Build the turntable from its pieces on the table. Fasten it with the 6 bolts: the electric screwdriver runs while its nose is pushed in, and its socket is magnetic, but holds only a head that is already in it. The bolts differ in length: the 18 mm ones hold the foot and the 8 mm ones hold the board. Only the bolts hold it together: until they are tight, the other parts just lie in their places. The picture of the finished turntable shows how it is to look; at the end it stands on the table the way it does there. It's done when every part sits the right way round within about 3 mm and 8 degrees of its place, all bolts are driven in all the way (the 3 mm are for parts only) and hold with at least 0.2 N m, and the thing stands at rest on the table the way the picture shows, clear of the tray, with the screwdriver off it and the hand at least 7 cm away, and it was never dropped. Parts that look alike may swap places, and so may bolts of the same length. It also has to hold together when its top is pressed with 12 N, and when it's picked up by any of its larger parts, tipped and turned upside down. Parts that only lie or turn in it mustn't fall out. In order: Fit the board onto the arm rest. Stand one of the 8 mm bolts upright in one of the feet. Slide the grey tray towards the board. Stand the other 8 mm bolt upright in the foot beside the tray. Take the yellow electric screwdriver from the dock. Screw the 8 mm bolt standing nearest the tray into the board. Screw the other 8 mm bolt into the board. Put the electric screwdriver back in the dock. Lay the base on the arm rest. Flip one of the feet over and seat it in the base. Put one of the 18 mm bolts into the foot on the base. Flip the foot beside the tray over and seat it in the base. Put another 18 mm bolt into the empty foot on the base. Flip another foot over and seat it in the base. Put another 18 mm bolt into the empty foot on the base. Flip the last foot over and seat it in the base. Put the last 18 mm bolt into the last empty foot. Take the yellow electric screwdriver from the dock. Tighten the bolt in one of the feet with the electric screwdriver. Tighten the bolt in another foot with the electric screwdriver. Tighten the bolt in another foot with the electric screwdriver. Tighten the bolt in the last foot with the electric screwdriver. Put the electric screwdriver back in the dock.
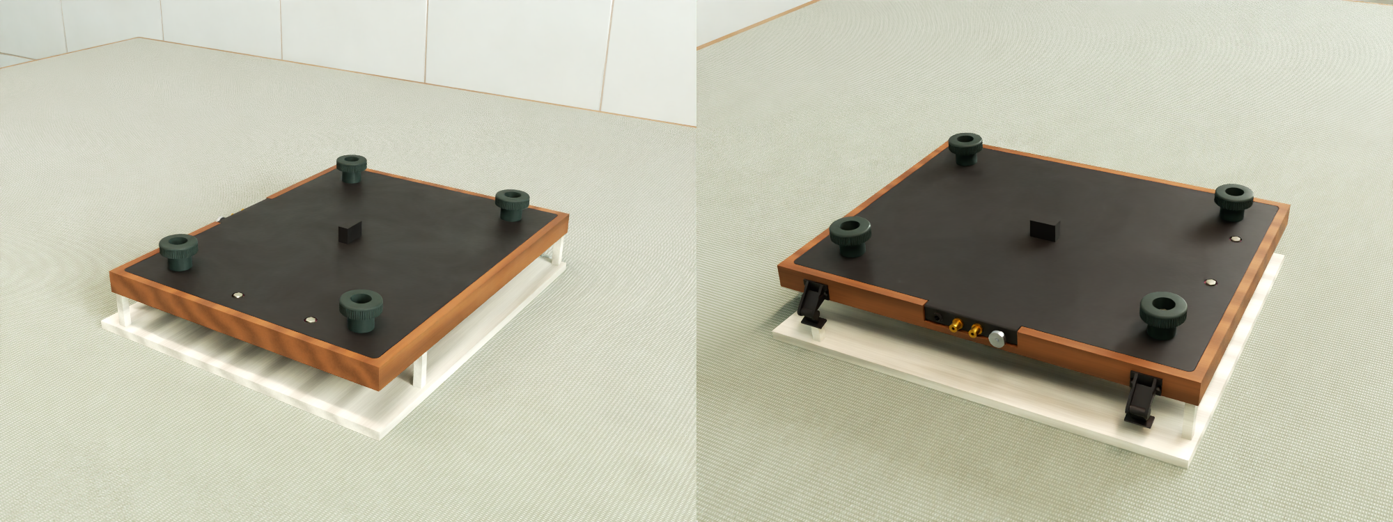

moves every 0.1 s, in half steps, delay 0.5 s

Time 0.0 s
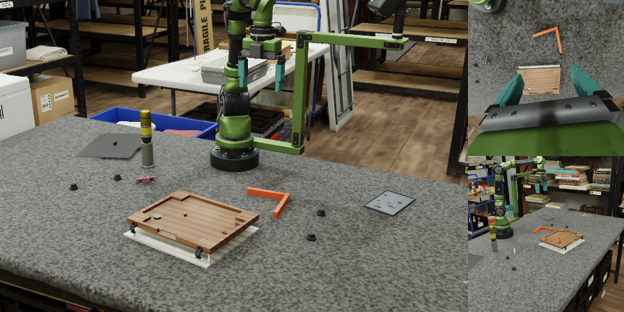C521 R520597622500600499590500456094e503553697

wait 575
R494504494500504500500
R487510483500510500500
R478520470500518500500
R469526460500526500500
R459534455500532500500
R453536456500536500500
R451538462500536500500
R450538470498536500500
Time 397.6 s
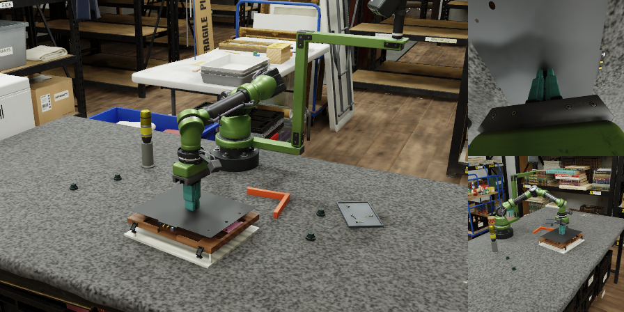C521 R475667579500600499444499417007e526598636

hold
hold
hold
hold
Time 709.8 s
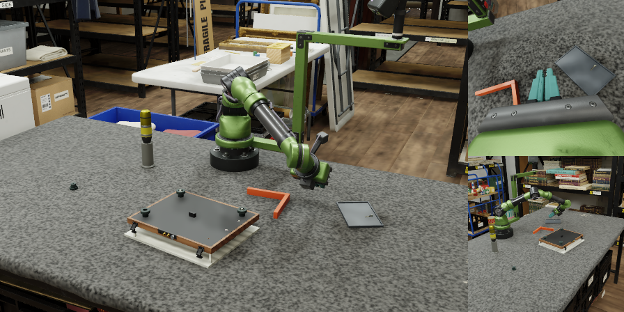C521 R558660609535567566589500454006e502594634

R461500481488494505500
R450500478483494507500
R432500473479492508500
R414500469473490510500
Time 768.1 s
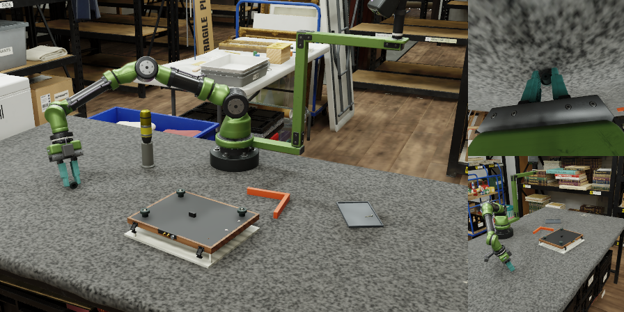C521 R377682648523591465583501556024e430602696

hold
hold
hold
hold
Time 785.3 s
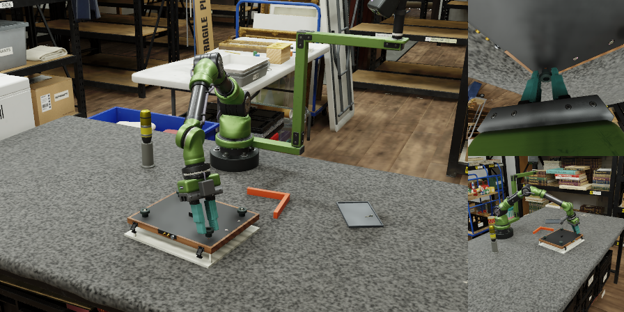C521 R487668551519593468583502555024e483587641

hold
R500502500
R500502502
hold
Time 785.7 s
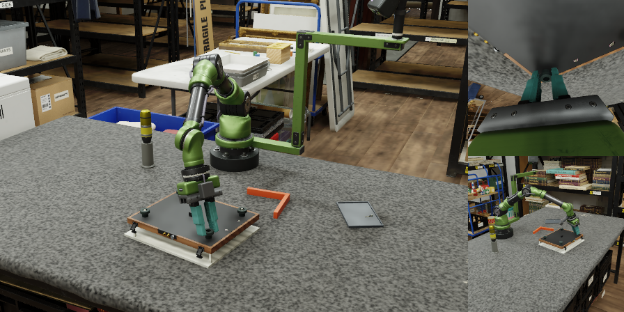C521 R487669551520593469583500555024e483588640

R498500500
hold
hold
hold
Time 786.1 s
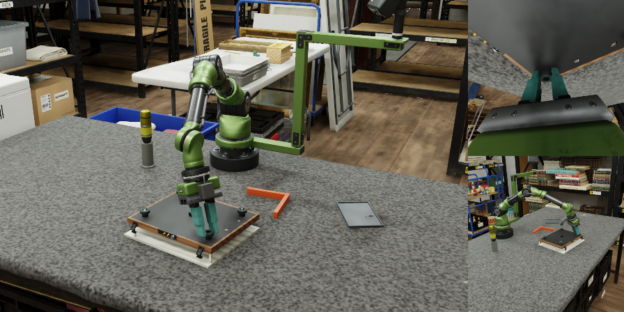C521 R487670551520593469583500555024e483588640

hold
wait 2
R500500500500500500515
R500500500500500500514
hold
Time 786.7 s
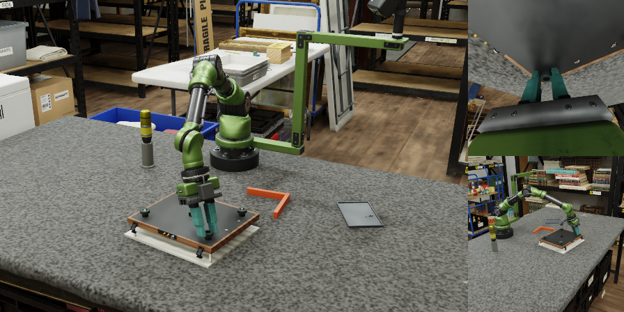C521 R487670551520593469583500555024e483588640

hold
hold
hold
hold
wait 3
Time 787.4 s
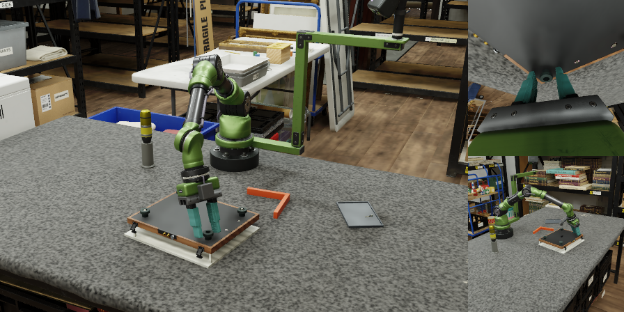C521 R487670551520593469583500555038e483588640

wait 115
R502490500500498500500
R506474502
R523468512504494502500
R548474524508486507500
R574482534509478509500
R591492541511474509500
R599500544513472511500
R597500542511472513500
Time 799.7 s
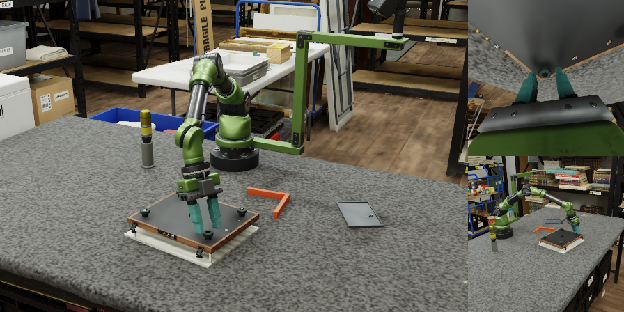C521 R489666552520593471582500557038e484586642

R595500543511472513500
R597498545511472513500
R597498545511472513500
R595496545509472513500
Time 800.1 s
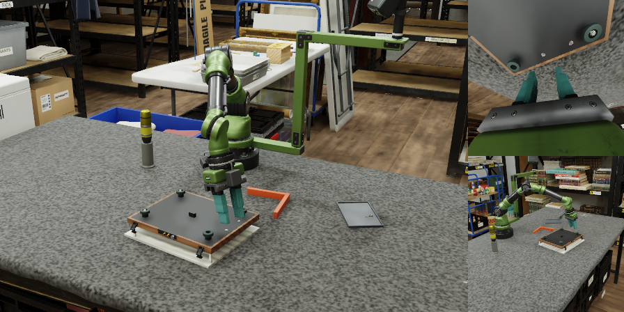C521 R507663560518597481570501571038e493581643

R593496543507472513500
R595498543507472515500
R595498541507474515500
R593498543507474515500
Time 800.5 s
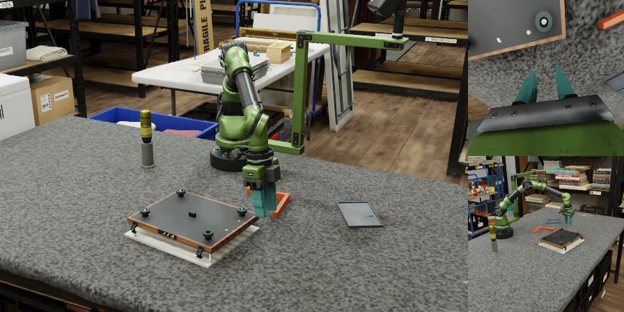C521 R528663569511599492554501584038e504579644

R593500543505472514500
R593502545503472514488
R593502545503474516500
R591502545503474516500
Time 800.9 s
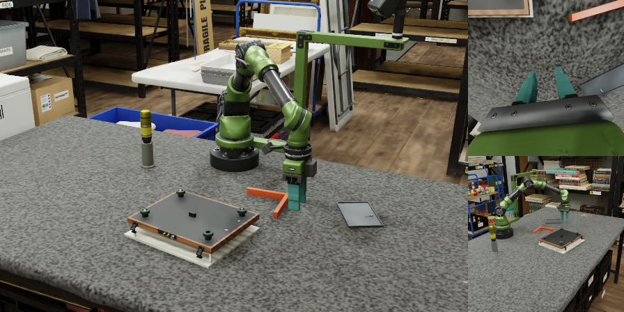C521 R548662578501600499536501593038e516579646

R591500543503474514500e556536502
R591500541501474514500e550546496
R589502539499474514500e554554498
R587506537499476514500e560562503
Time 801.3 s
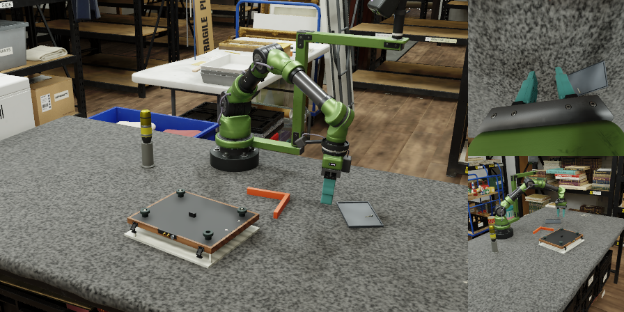C521 R568663588490599501516501599038e529583647

R568516529499482510500e550562502
R543528519499488508500e530550496
R519532508500492504500
R506528502
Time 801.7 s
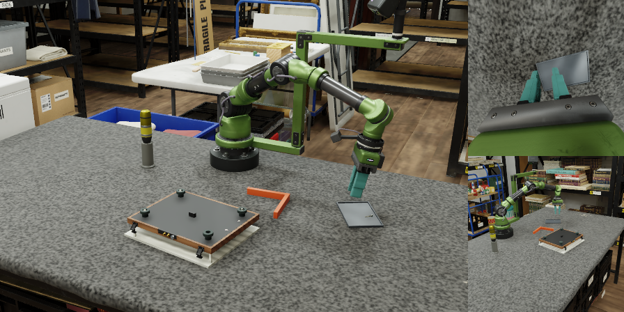C521 R588663597478598498496501600026e542592647

R500518500e493510489
R500512500
R500508498
R502506500
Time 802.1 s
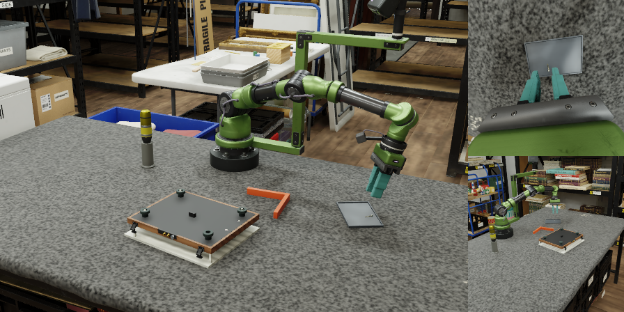C521 R598668602472596496486500599026e550603647

Re496504494
hold
hold
hold
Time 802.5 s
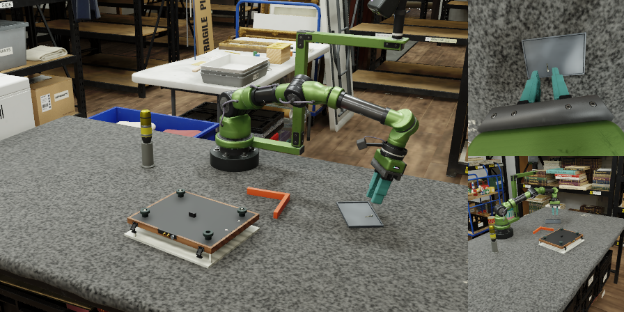C521 R598671601473596496486500599026e549605646

hold
hold
hold
hold
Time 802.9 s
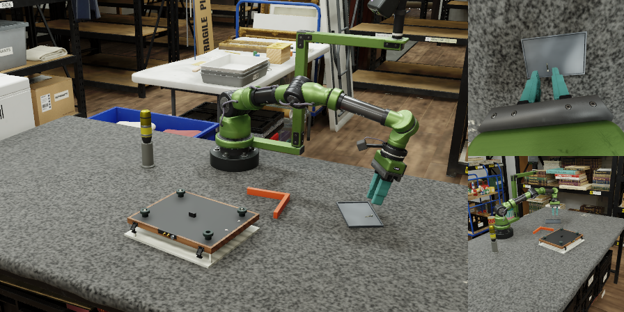C521 R598671601473596496486500599026e548606645

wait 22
R500502500500500500486
R496512500
R490528501e483508485
R486538501
R486538501500502500500
R492532501
R496524500
R498516500
R498510500
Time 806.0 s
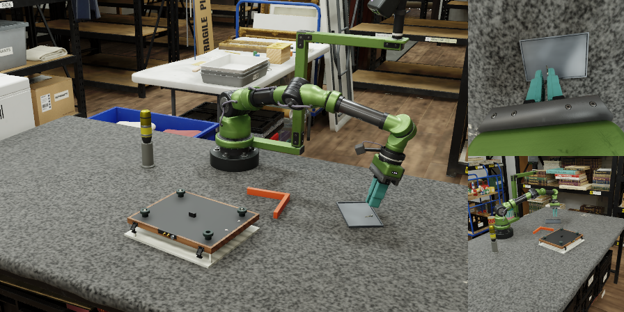C521 R597676602473596496486500599012e546607643

R500506502
R500504500
hold
R500500500
